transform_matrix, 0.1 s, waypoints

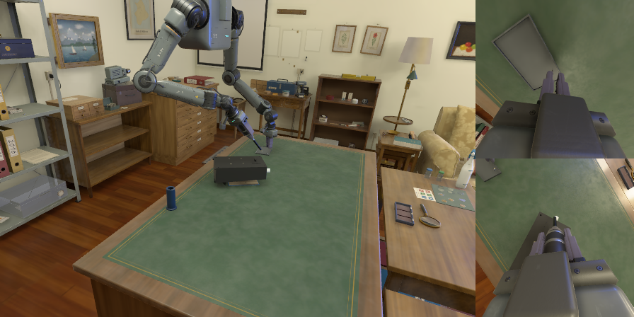R 296 -90 285, 47 45 -76, 87 -38 31, 37. L 291 362 59, 2 5 -100, 86 -50 -1, 10. Base. Camera 783 -1431 750, -34 85 -40, 92 39 5
right matrix: 0.153 0.871 0.467 0.296 0.808 -0.383 0.448 -0.090 0.569 0.309 -0.762 0.285; gripper: 0.037
left matrix: 0.503 0.864 0.023 0.291 0.863 -0.503 0.053 0.362 0.057 -0.007 -0.998 0.059; gripper: 0.010
base: 0.000 0.000 0.000

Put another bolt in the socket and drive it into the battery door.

right matrix: 0.297 0.839 0.457 0.303 0.773 -0.492 0.401 -0.094 0.561 0.234 -0.794 0.288; gripper: 0.027
left matrix: 0.501 0.865 0.033 0.291 0.863 -0.503 0.054 0.368 0.063 0.002 -0.998 0.050
